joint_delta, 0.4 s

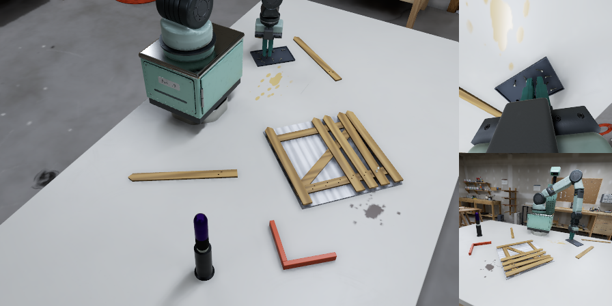R joints -87 52 -9 122 49 10 98, 73 347 40, 0 0 -100, -91 -42 0, 8. Camera 681 -920 958, -36 59 -72, 85 52 0

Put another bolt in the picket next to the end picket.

R511525517485506484495501
